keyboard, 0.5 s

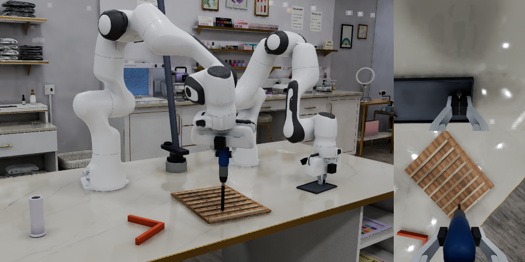R 91 294 1263, 9 94 33, 96 0 -28, 34. L 533 493 1629, 0 100 0, 78 0 62, 2. Camera 509, 0 17 98, 100 -1 0

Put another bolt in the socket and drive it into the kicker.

R> x34
